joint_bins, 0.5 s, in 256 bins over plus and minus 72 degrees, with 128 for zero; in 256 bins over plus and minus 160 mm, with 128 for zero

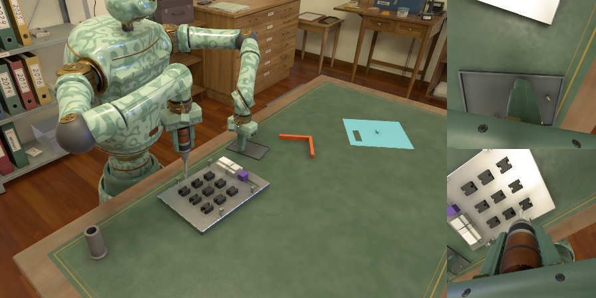R joints 102 49 -78 122 -128 124 65, 433 -195 202, 1 0 -100, -57 -82 0, 38. L joints 105 26 -117 100 -113 75 -52, 487 112 22, -1 -1 -100, -97 26 0, 0. Torso joints 237. Base. Camera 930 -903 775, -38 73 -57, 89 45 -1

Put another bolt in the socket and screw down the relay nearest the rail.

128 128 128 128 128 128 128 64 129 131 127 128 129 128 125 0 128 128 128 128
